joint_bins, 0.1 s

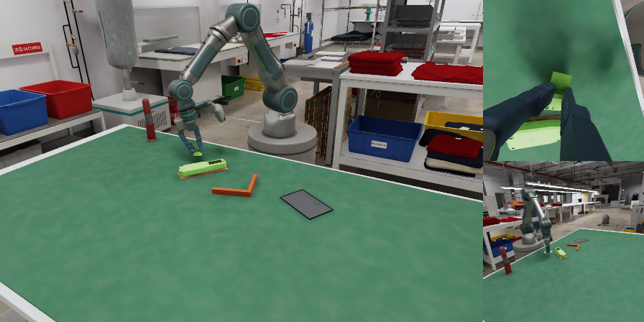R joints 23 25 110 7 56 -67, 461 -154 52, -13 16 -98, -63 75 21, 17. Torso joints 14. Base. Camera 1442 656 588, -77 -48 -43, -52 86 -2

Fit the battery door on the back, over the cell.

126 128 127 125 130 117 28 128 128 128 128
